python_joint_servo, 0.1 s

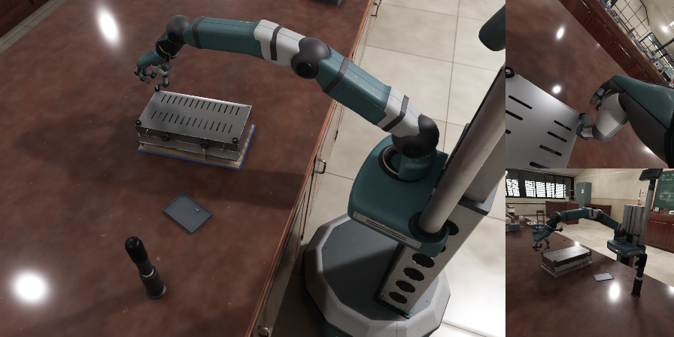R joints -11 55 41 47 0, 813 163 119, 0 0 -100, 98 19 0, 15, tips 18 26 107, 17 68 108, 6 44 75. Torso joints 439. Base. Camera 13 847 944, 34 -53 -78, -84 -53 -1
arm.servo_j([-0.194, 0.957, 0.716, 0.820, 0.001])
arm.gripper.move(0.015)
arm.move_thumb(0.018, 0.026, 0.107)
arm.move_index(0.017, 0.068, 0.108)
arm.move_middle(0.006, 0.044, 0.075)
torso.move(0.439)
base.move(0.000, 0.000, 0.000)

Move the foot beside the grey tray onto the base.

arm.servo_j([-0.194, 0.959, 0.693, 0.842, 0.001])
